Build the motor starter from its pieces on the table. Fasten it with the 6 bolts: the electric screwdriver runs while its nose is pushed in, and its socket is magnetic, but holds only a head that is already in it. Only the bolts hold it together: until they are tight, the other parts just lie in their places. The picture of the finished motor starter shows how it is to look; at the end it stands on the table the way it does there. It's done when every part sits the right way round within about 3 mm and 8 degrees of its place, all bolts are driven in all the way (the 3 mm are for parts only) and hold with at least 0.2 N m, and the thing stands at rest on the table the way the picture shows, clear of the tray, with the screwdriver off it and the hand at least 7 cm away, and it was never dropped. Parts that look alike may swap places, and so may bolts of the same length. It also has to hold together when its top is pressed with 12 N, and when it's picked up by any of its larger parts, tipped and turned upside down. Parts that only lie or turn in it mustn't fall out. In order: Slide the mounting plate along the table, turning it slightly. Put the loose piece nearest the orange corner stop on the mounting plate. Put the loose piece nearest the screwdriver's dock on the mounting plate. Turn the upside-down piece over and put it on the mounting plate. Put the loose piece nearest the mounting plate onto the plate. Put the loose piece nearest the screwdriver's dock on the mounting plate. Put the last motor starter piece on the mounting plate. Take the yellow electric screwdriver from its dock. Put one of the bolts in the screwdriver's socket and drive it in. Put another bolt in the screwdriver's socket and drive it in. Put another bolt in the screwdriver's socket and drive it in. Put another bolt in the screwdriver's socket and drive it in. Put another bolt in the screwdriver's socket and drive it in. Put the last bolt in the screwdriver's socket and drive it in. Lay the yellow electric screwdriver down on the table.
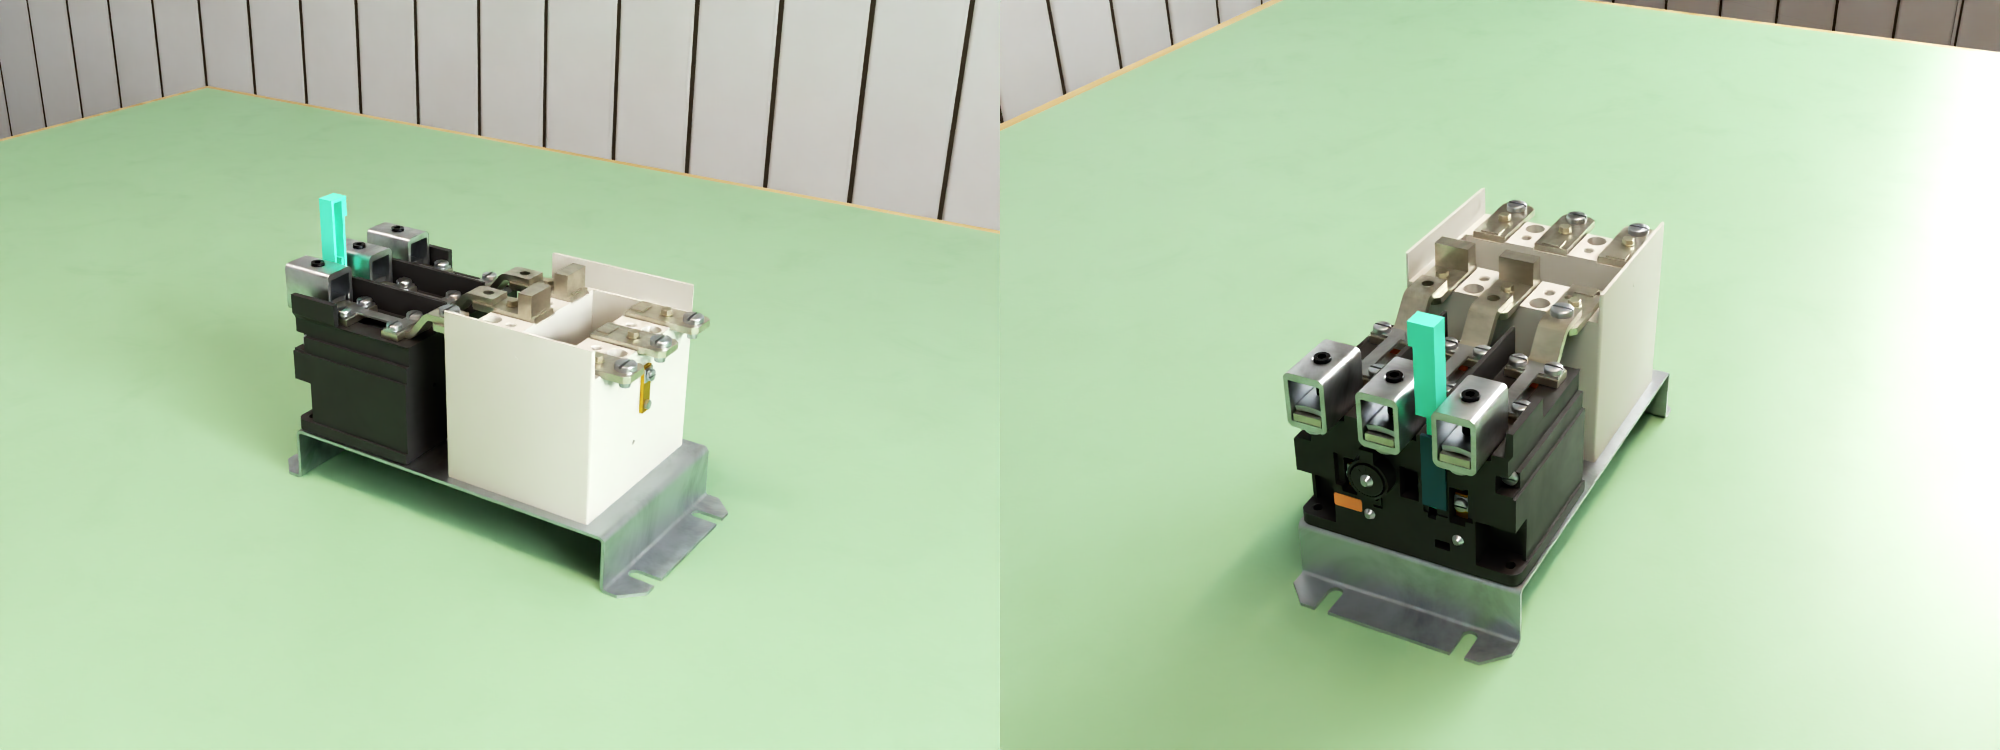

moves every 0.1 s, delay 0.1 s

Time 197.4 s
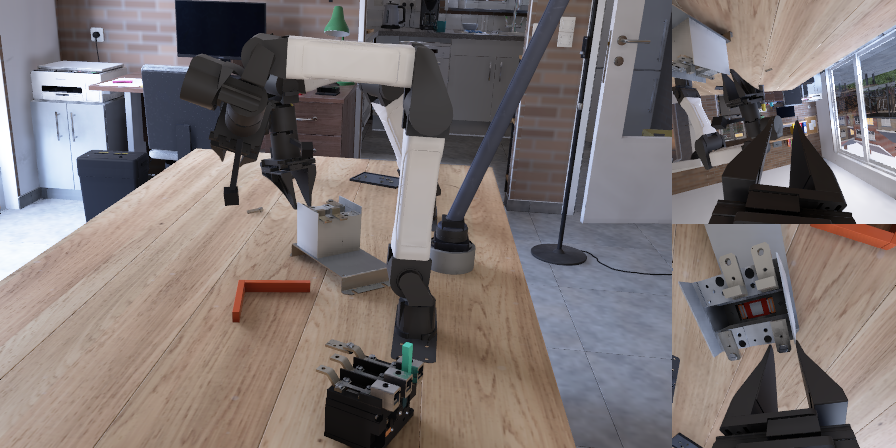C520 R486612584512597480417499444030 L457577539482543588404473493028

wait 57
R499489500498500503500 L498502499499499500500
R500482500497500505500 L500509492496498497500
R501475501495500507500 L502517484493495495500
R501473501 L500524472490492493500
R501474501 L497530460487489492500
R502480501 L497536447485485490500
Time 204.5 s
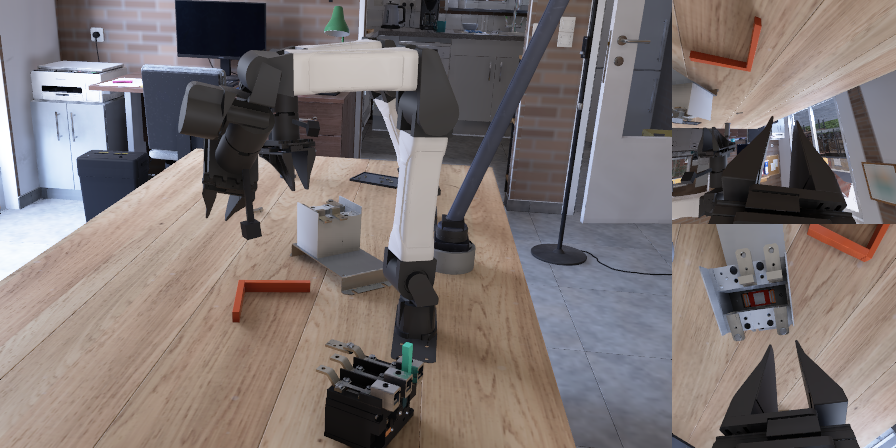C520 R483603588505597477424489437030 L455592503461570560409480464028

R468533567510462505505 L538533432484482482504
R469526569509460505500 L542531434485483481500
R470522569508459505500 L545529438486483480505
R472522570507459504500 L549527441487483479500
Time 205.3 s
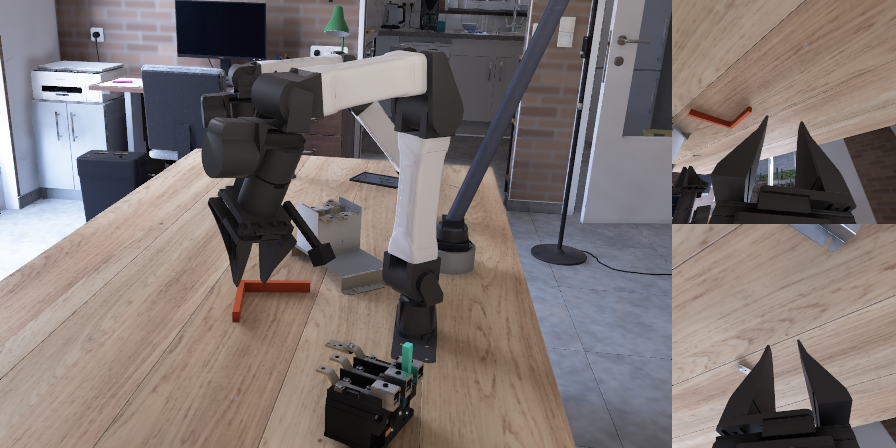C520 R464618622504600491474493404035 L474603467465591524424487436040

R483521574506462497500 L567519459492484477505
R484521573506464496500 L569515463493484476500
R486522569505468495500 L571514467494485476504
R488530558505473495500 L571514471495485477500
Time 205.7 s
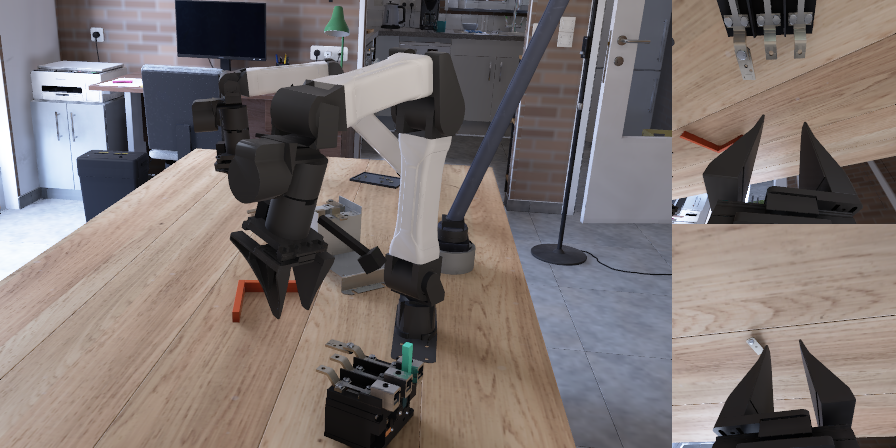C520 R457624644505600497507497400039 L491607452478597508437492423053

R492538546504479494500 L568516474496485479503
R498539531503485494500 L558521479497488483500
R500536518502490494500 L544526482497491487500
R502531510 L527528488499495491500
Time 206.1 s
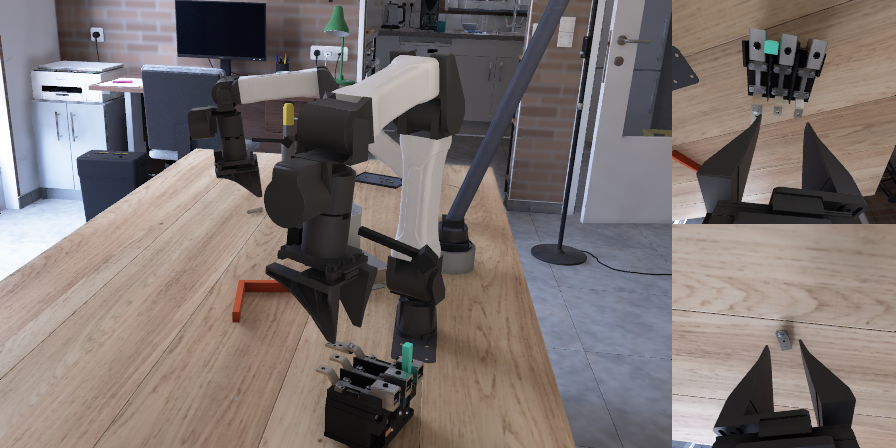C520 R455630655509600500522498403039 L507609445491600501448497414056

R501525506 L513527491499498495500
L505522493
L502517494499500499500
hold
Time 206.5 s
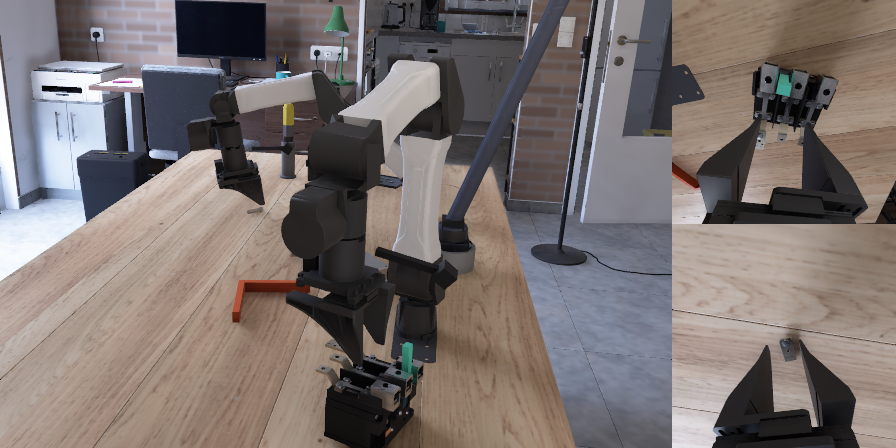C520 R457635657512599501526497404039 L513616444497600502452501412056

R498510504 L502509495
R498501501501499501500 L502504496
R497491497500499503500 L502500498499500499500
R497489496 L502499499
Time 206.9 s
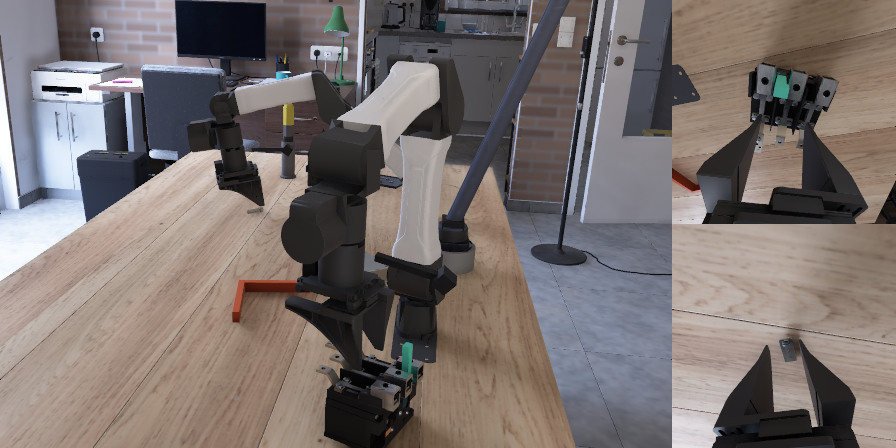C520 R456635656512599500527497404039 L512617444497600501452500412056

R497489497
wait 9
R495487497500499505503
R490482494499497509500
R487481493499495512494
R489488493499495511500
R493496494499495508500
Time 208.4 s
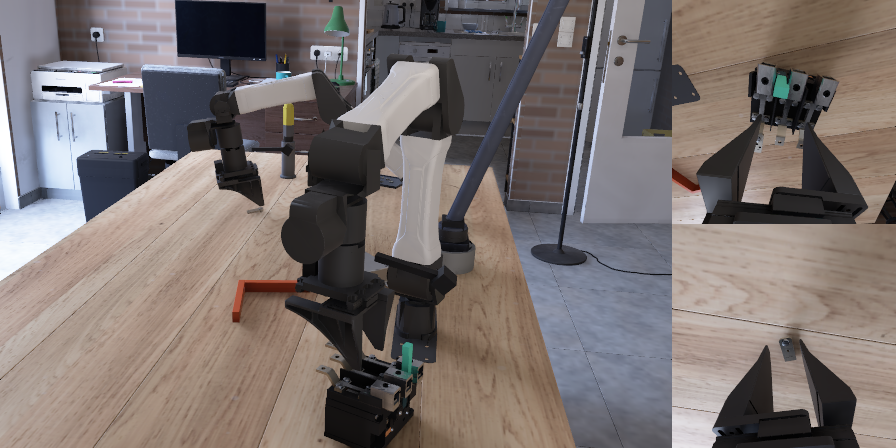C520 R455634656509600500528498404035 L512617444497600501452500412056

R496503496
R497506497
R497503497500497504500
R495498497
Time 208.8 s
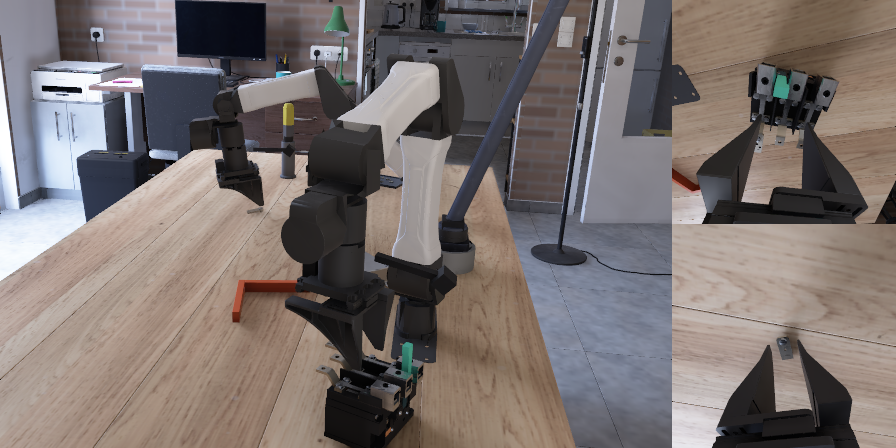C520 R456635655508600500530498405035 L512617444497600501452500412056

hold
R495495498500498504500
R498501499500499501500
R500504501500500499500
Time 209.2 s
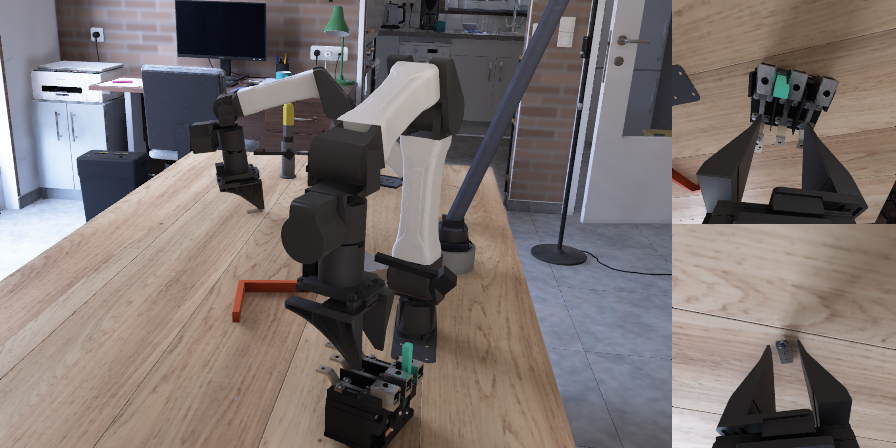C520 R456637655509600500530498405035 L512617444497600501452500412056

R500505501
R500504501500500499500
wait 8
R500505499
R501510500500500498500
R503516500500500496500
R504518500500500495500
R505520500
R503521500
R501520499
hold
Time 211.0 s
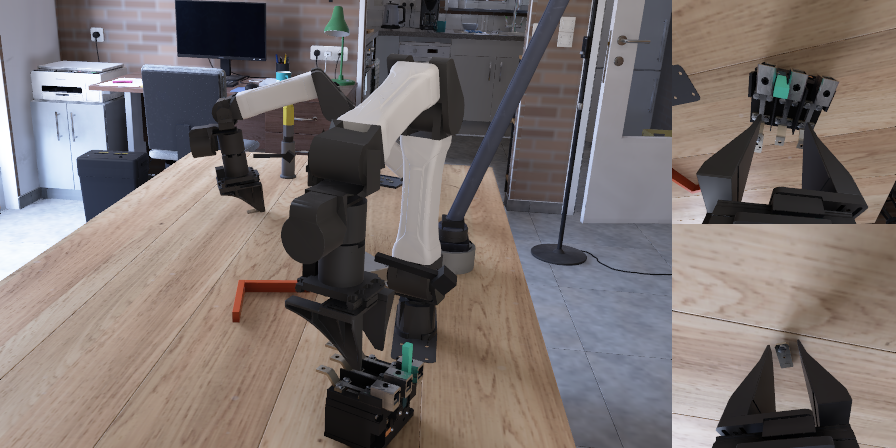C520 R457639655511599500530497404035 L512617444497600501452500412056

R500516499
R499506500500500500500
R497495500500500502500
R496493500500500503500
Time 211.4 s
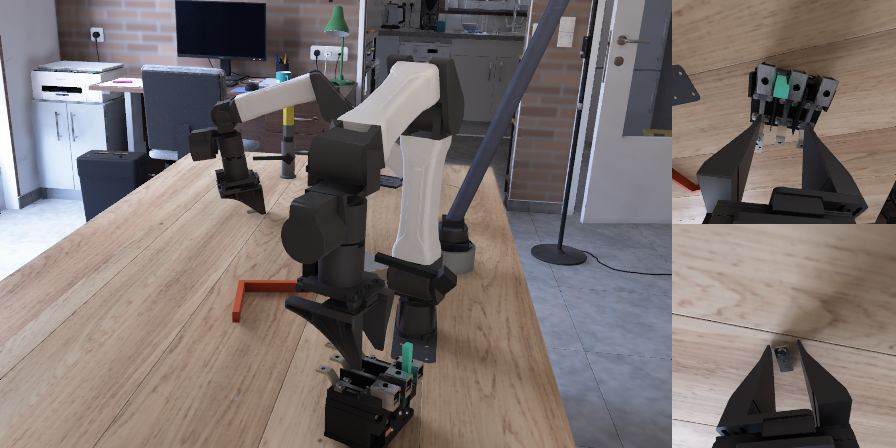C520 R457640655512599500529497404035 L512617444497600501452500412056

R496493500
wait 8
R496494500500500503466
hold
hold
hold
hold
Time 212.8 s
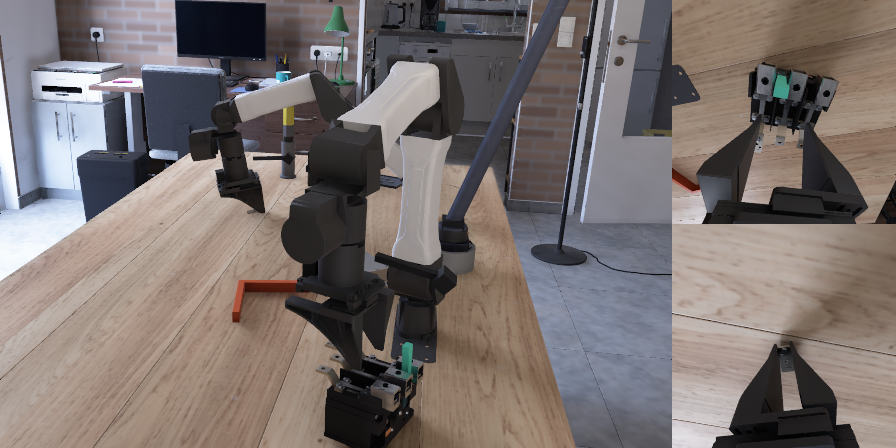C520 R457640655512599500529497404017 L512617444497600501452500412056

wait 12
R496492500
R496479500500500505500
R497463501500500507500
R499459501500500506500
R501458500500499505500
R501456496499495505500
R501456489498489505500
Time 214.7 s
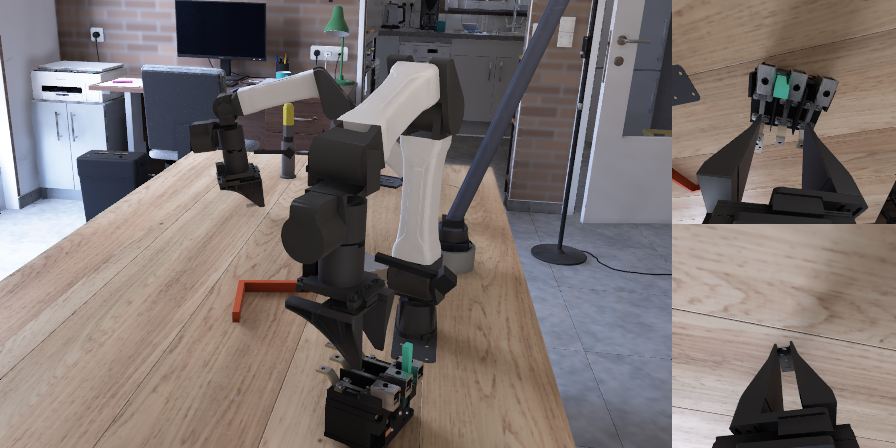C520 R457635655509600500530498405017 L512617444497600501452500412056

R507457474496479504500
R513458457494468503500
R519458443494459504500
R523460437494453504500
